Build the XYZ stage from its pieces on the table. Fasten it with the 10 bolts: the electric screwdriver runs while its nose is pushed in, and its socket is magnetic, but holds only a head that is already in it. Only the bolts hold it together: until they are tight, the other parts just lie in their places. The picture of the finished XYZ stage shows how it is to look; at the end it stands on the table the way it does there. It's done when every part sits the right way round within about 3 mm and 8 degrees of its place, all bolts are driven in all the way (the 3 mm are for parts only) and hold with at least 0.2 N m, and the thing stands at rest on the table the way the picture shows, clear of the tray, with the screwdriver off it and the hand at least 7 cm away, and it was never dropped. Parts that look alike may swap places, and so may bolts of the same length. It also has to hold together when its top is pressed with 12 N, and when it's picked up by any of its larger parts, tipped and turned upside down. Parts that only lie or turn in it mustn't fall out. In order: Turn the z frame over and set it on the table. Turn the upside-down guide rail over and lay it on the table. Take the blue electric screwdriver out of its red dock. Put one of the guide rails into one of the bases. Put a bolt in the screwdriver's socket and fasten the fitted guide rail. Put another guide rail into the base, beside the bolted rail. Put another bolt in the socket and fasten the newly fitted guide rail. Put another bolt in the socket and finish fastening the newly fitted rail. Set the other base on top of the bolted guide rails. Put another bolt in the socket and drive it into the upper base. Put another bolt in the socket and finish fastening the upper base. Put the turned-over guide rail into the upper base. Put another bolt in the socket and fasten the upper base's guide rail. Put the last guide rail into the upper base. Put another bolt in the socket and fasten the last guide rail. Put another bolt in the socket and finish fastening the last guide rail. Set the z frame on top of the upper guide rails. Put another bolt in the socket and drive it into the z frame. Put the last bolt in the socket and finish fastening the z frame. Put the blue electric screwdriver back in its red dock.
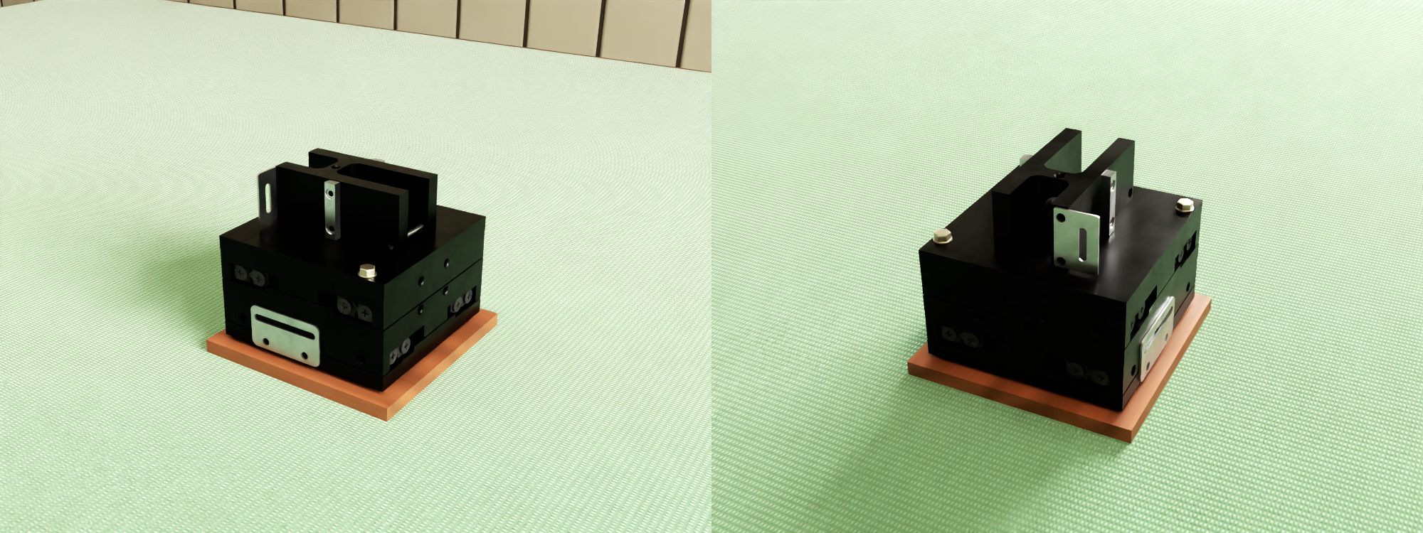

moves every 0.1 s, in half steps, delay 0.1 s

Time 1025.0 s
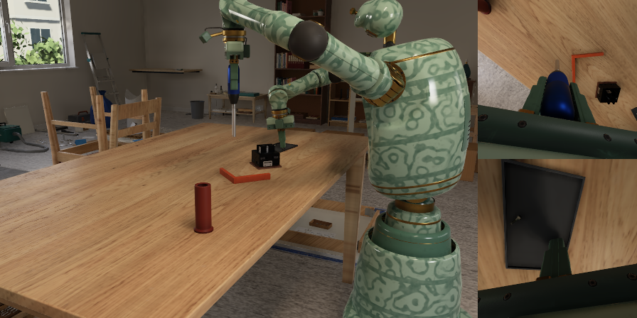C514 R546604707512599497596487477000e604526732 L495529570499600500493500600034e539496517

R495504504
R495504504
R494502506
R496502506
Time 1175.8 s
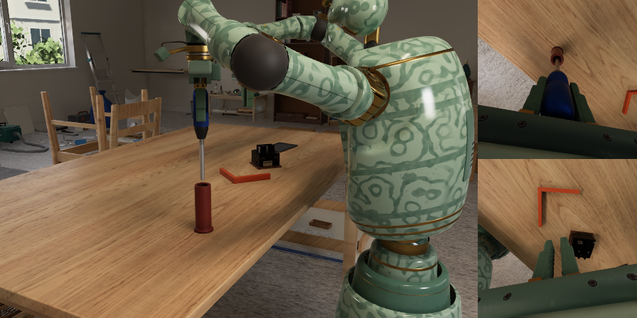C514 R506547608500600500437500577011e569484643 L477540495499600500493500600034e507506433

L502536499
L502540499
L502546499
L501550497
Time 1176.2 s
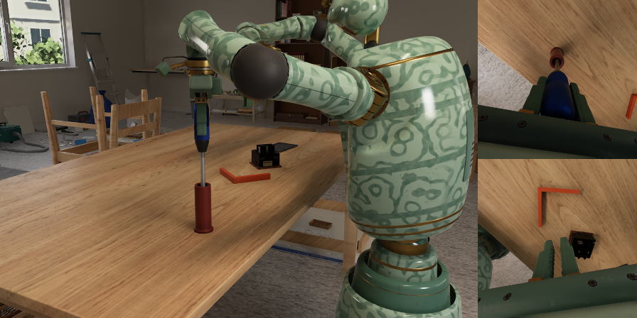C514 R506547608500600500437500577011e569484643 L477548495499600500493500600034e507510431

L499552498
L500552500
L503550501
L504542501
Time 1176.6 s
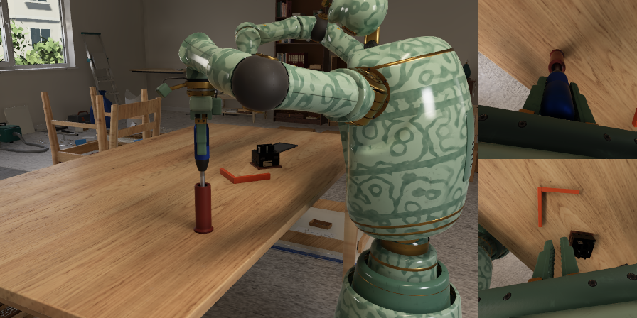C514 R506547608500600500437500577011e569484643 L477560495499600500493500600034e507514430

L504528501
L502516499
hold
L502498499
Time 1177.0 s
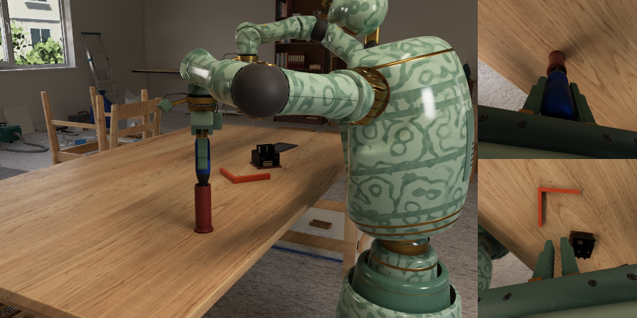C514 R506547608500600500437500577011e569484643 L477567495499600500493500600034e508517429

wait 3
L502498499
L502500499
L500504500
L500506500
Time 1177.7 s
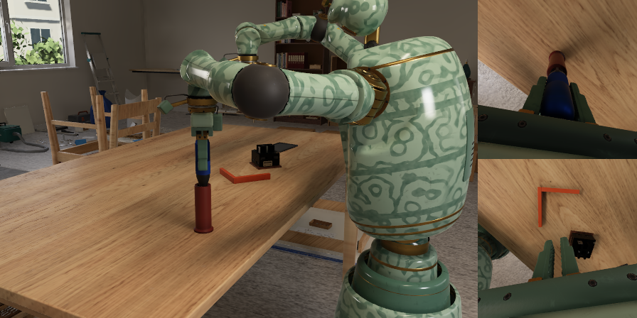C514 R506547608500600500437500577011e569484643 L477568495499600500493500600034e508517429

L500504500
L503502501
L503504501
L503506501
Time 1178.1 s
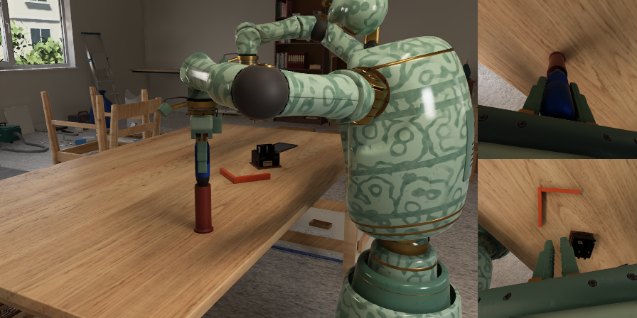C514 R506547608500600500437500577011e568484643 L477569495499600500493500600034e508517429

L503496501500500500500
hold
hold
hold
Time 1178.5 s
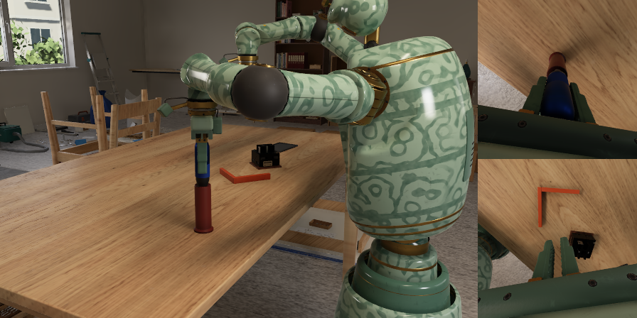C514 R505547608501600500437500577011e568484643 L477569495499600499492500600034e507517429

hold
hold
L503498501502500499540
hold
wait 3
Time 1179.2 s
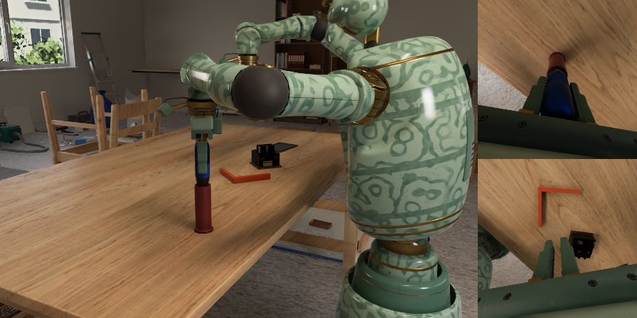C514 R506547608500600500437500577011e569484643 L477569495499600500492500600034e508517429

hold
hold
hold
hold
L500494500
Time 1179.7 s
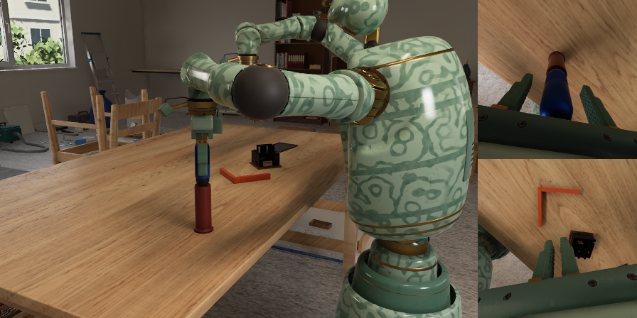C514 R506547608500600500437500577011e569484643 L477569495499600500493500600074e508517429

L500486500
L500472500
L501460497
L501444497
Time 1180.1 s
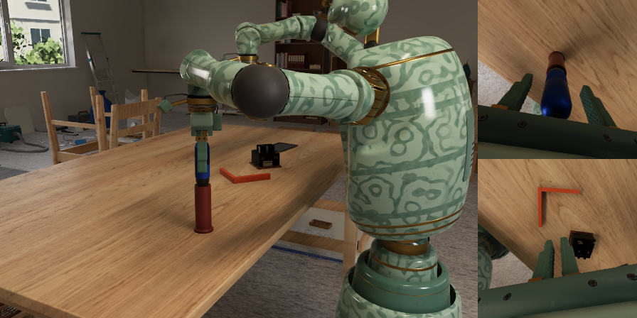C514 R506547608500600500437500577011e569484643 L477566495499600500492500600074e508517429

L502432499
L500424500
L500422500
L500430500
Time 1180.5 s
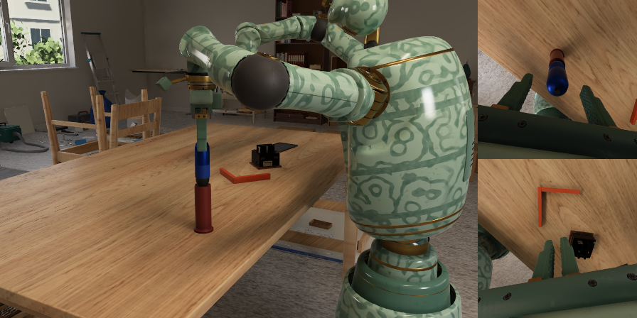C514 R506547608500600500437500577011e569484643 L477553495499600500492500600074e507513430

L501442502
L503458501
L502474499
L502486499
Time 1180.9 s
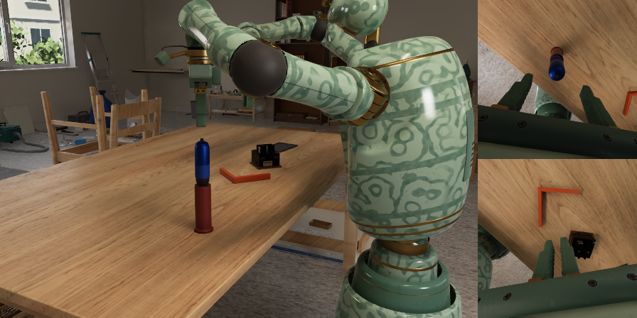C514 R506547608500600500437500577011e568484643 L477541495499600500492500600074e507508433

hold
L500498500
hold
hold
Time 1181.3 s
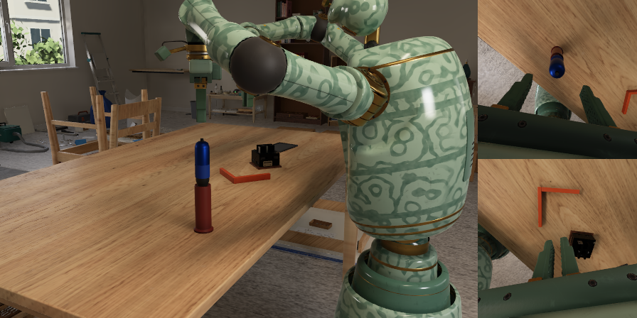C514 R506547608500600500437500577011e568484643 L477539495499600500492500600074e507507433

hold
hold
hold
hold
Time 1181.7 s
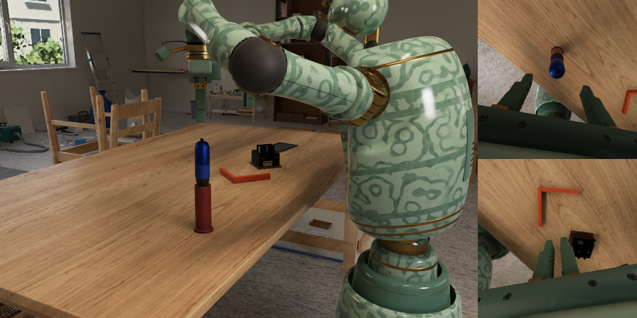C514 R506547608500600500437500577011e569484643 L477539495499600500492500600074e507507433

hold
hold
hold
hold
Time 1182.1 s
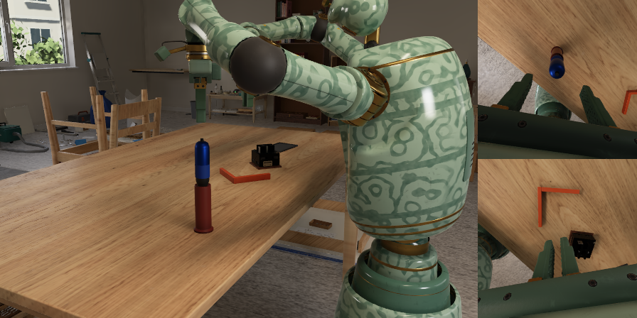C514 R506547608500600500437500577011e569484643 L477539495499600500492500600074e507507433

done
